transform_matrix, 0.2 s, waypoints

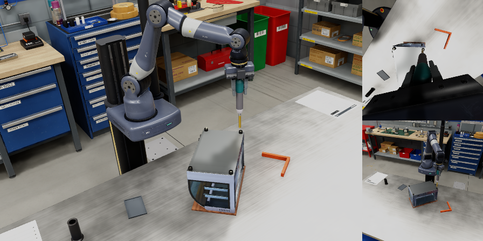R 486 261 395, 0 0 -100, 50 87 0, 35. Base. Camera 1556 -665 1088, -75 44 -50, 55 83 -9
matrix: -0.867 0.498 -0.004 0.486 0.498 0.867 0.004 0.261 0.005 0.001 -1.000 0.395; gripper: 0.035
base: 0.000 0.000 0.000

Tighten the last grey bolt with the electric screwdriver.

matrix: -0.895 0.447 -0.005 0.469 0.447 0.895 0.000 0.242 0.005 -0.002 -1.000 0.400; gripper: 0.000
